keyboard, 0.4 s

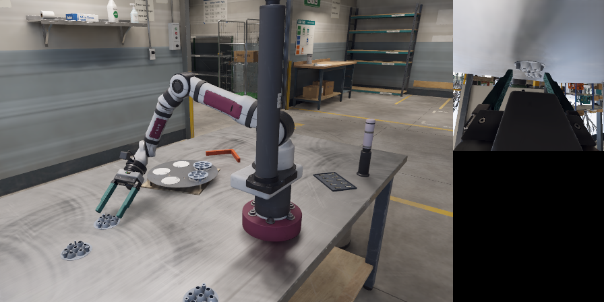R -352 482 845, -33 55 -77, 92 0 -39, 68. Camera 510, 0 33 94, 100 1 0

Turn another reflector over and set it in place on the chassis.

> f10 x15
